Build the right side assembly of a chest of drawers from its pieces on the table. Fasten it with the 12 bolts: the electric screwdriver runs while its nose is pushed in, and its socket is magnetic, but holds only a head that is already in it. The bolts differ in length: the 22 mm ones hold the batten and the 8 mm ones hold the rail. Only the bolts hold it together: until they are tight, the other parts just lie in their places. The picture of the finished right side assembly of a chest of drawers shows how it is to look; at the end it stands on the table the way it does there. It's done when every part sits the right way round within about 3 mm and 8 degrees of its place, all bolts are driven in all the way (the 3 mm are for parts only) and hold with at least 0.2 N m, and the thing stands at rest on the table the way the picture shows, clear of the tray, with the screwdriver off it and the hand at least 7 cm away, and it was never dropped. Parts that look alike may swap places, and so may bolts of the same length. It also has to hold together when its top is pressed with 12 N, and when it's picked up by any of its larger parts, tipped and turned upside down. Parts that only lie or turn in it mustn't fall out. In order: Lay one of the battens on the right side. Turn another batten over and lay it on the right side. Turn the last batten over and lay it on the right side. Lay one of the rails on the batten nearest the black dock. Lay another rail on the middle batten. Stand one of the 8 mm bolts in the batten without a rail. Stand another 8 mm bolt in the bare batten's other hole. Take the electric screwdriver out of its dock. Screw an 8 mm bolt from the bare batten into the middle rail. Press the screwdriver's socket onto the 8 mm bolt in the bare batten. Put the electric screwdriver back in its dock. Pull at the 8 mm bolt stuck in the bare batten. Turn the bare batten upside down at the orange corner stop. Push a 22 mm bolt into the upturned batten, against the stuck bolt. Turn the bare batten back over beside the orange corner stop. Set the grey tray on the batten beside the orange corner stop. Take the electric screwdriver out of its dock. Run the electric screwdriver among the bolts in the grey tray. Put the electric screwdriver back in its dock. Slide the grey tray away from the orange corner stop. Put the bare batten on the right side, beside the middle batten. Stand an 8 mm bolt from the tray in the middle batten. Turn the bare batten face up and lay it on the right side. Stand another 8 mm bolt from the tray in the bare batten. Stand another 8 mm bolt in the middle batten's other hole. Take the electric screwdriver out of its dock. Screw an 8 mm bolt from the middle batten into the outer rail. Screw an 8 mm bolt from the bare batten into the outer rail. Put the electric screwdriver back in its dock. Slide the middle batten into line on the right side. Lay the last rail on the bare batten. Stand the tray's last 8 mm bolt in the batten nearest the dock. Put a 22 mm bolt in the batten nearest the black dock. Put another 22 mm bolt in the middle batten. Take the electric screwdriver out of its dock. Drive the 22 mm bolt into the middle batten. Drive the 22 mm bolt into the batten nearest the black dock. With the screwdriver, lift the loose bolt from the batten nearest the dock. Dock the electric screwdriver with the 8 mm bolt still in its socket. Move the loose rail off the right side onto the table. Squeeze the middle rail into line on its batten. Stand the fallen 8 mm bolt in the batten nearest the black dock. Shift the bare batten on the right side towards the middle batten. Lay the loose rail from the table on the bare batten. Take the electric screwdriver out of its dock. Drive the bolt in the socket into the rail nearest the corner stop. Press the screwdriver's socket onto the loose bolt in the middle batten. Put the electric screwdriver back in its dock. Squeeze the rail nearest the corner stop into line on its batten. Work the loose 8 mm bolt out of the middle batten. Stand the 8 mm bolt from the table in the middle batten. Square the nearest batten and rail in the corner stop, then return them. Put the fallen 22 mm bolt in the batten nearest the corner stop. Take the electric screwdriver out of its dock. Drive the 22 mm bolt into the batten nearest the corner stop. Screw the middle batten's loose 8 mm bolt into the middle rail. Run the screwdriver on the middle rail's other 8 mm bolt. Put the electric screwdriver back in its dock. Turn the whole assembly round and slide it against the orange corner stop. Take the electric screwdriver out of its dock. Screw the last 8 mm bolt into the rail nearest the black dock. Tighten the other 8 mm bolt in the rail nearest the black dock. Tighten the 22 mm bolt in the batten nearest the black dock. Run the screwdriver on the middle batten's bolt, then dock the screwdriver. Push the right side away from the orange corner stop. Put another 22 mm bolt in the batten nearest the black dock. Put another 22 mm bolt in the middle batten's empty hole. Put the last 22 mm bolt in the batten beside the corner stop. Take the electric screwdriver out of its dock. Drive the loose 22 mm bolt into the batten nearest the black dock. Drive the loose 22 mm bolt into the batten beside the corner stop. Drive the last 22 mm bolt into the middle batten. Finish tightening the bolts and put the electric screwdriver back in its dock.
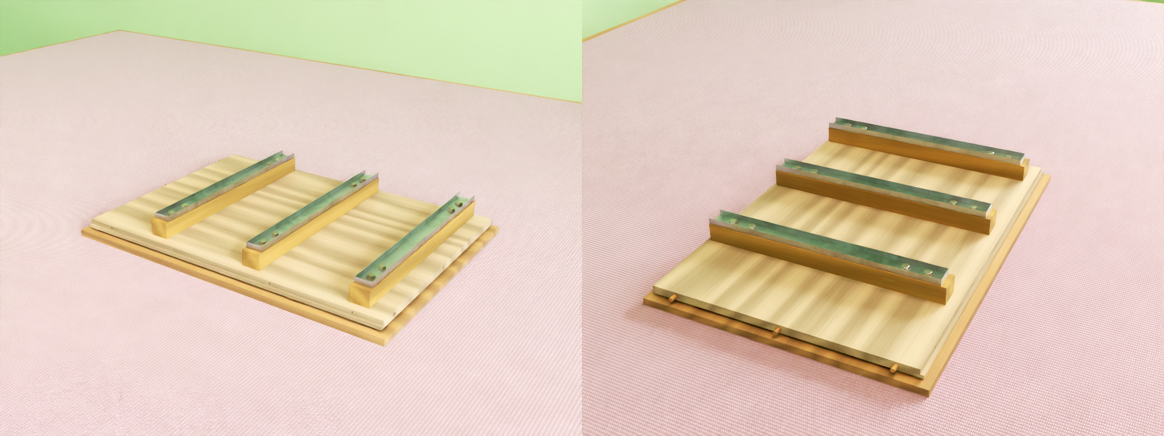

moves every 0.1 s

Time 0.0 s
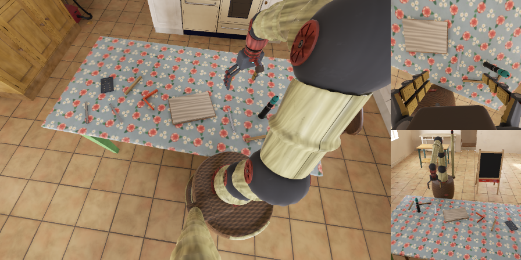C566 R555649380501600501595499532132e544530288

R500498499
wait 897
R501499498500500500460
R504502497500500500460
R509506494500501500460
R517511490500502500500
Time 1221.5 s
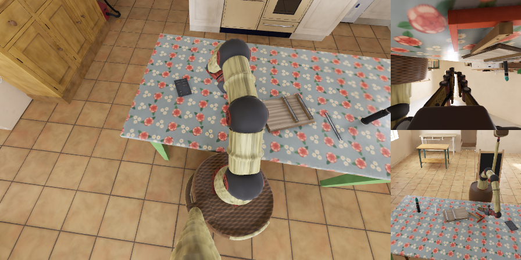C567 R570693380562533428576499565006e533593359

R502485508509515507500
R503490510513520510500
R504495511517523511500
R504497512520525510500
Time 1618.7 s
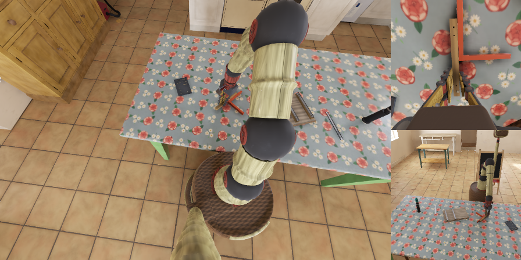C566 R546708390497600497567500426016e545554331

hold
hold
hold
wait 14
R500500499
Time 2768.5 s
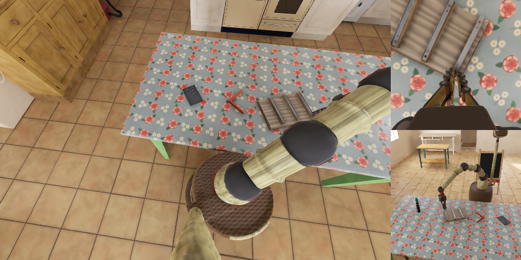C566 R684700367489598517575497567006e616575309

hold
hold
hold
hold
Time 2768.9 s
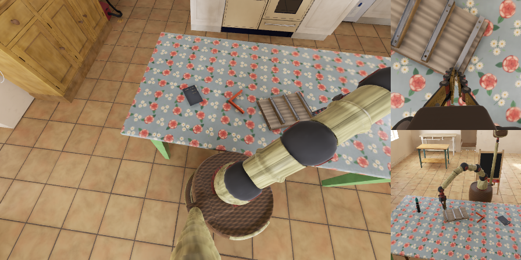C566 R684700367489598517575497567006e616575309

hold
hold
hold
hold
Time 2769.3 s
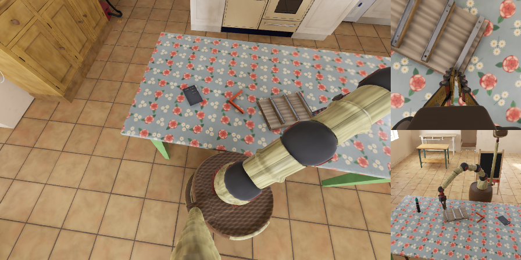C566 R684700367489598517575497567006e616575309

hold
hold
hold
R499499498
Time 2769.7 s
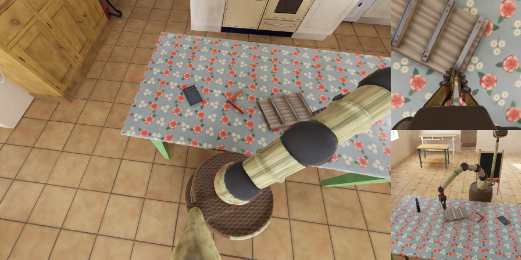C566 R684700367489598517575497567006e616575309

R499500499
R499501499
R499498499
hold
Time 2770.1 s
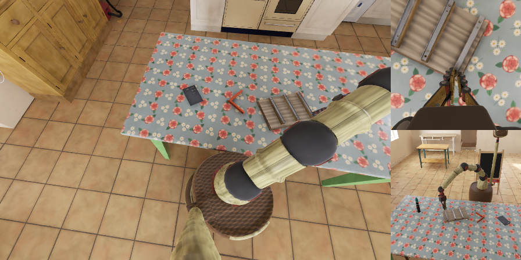C566 R684700367489598517575497567006e616575310

hold
hold
hold
hold
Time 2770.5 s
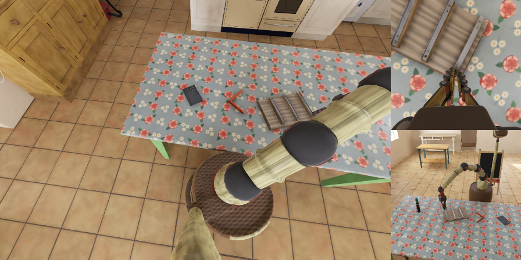C566 R684700367489598517575497567006e616575309

hold
hold
hold
hold
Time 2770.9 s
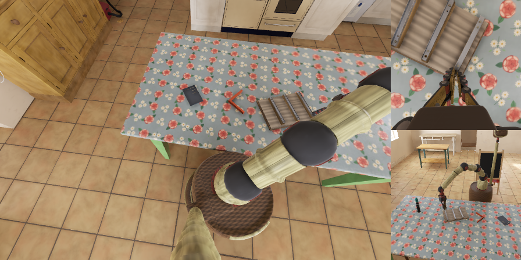C566 R684700367489598517575497567006e616575309

hold
hold
hold
hold
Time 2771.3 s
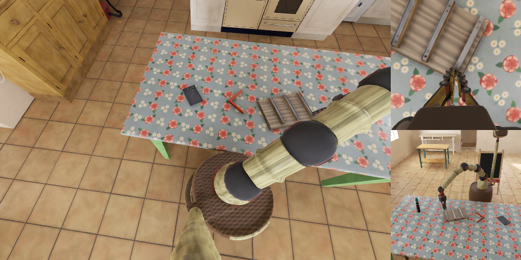C566 R684700367489598517575497567006e616575309

hold
hold
hold
hold
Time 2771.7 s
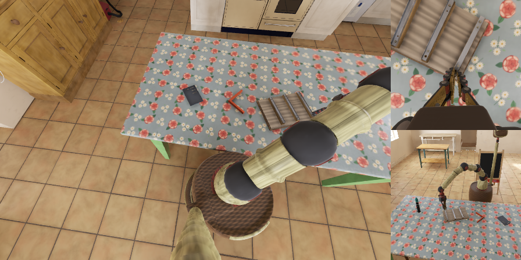C566 R684700367489598517575497567006e616575309

hold
hold
hold
hold
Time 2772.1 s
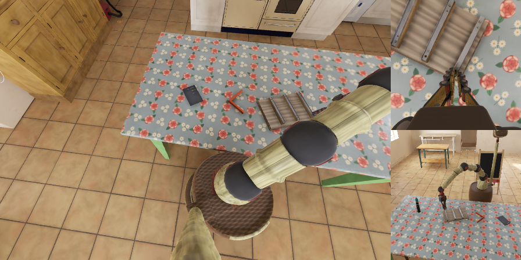C566 R684700367489598517575497567006e616575309

hold
hold
hold
hold
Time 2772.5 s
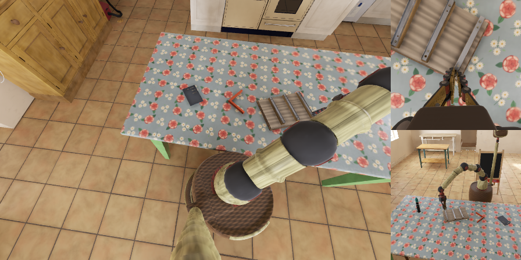C566 R684700367489598517575497567006e616575309

hold
hold
hold
hold
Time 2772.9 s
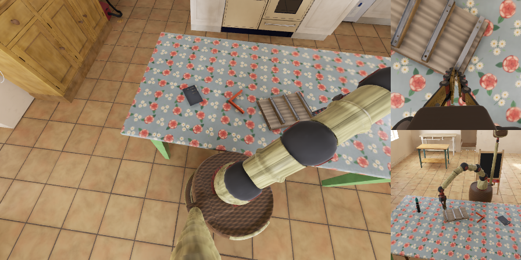C566 R684700367489598517575497567006e616575309

R500498499
R500499499
hold
R499501499
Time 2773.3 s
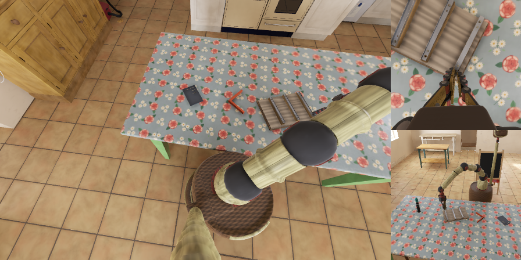C566 R684700367489598517574497567006e616575309

R499502499
R499498499
hold
hold
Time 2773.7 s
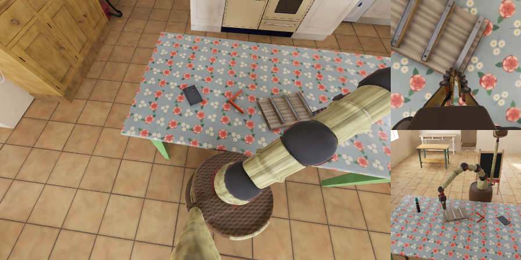C566 R684700367489598517575497567006e616575310

hold
hold
hold
hold
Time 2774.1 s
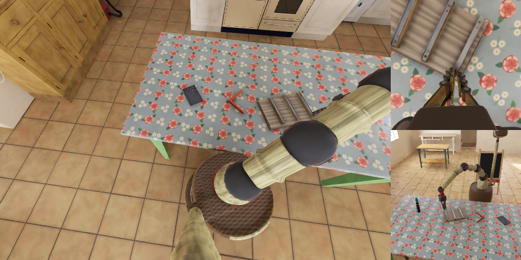C566 R684700367489598517575497567006e616575309

hold
hold
hold
hold
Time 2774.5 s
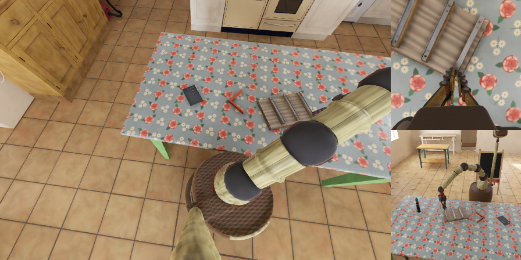C566 R684700367489598517575497567006e616575309

hold
hold
hold
hold
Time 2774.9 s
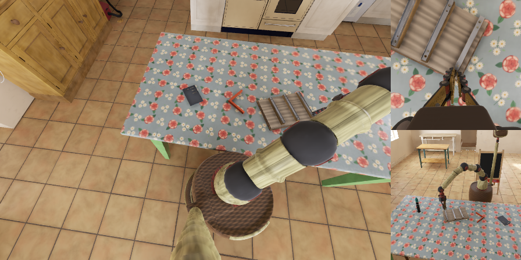C566 R684700367489598517575497567006e616575309

hold
hold
hold
hold
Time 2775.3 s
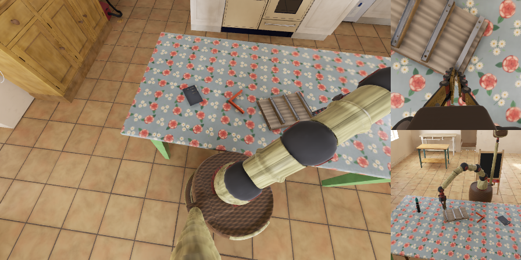C566 R684700367489598517575497567006e616575309

hold
hold
hold
hold
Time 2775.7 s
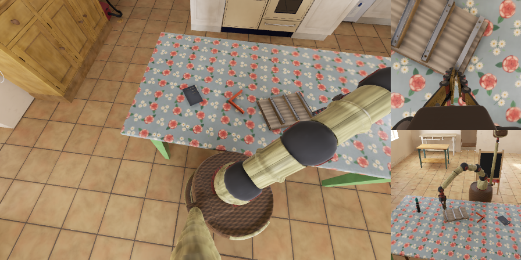C566 R684700367489598517575497567006e616575309

hold
hold
hold
hold
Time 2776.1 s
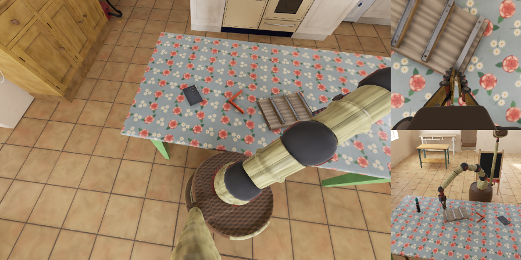C566 R684700367489598517575497567006e616575309

hold
R499498498
hold
R499499498
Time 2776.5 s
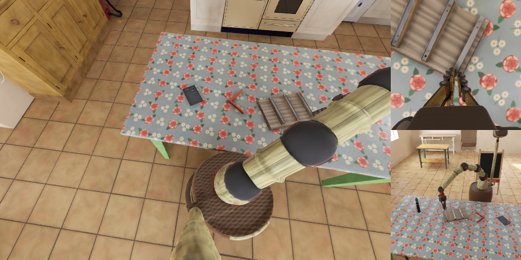C566 R684700367489598517575497567006e616574309

R499500499
R499501499
R499498499
hold
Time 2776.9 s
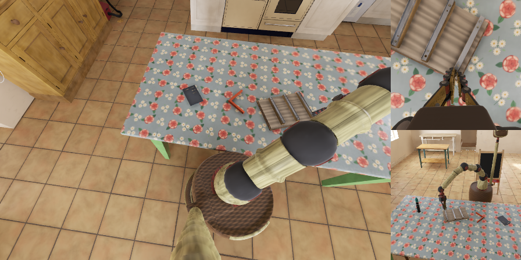C566 R684700367489598517575497567006e616575309

hold
hold
hold
hold
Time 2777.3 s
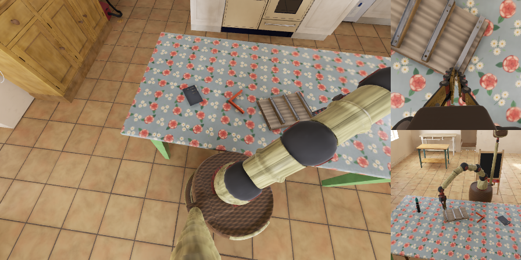C566 R684700367489598517575497567006e616574309

hold
hold
hold
hold
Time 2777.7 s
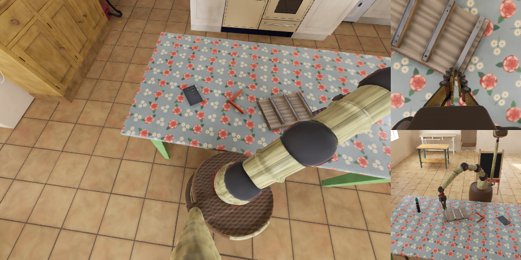C566 R684700367489598517575497567006e616574309

hold
hold
hold
hold
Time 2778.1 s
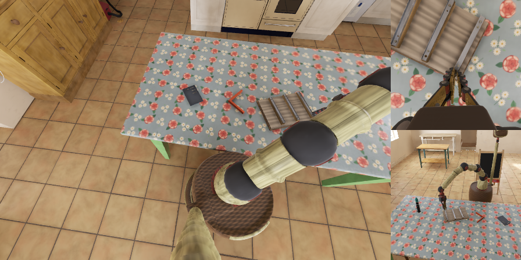C566 R684700367489598517575497567006e616574309

hold
hold
hold
hold
